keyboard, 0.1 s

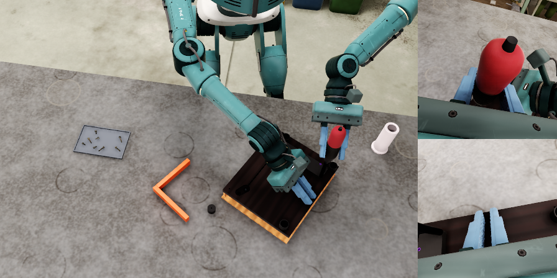R 263 1004 467, 60 65 -46, -60 -1 -80, 11. L 299 872 518, -12 52 -84, -99 3 15, 34. Base. Camera 1830, 0 84 54, 100 0 0

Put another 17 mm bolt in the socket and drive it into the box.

L> x24
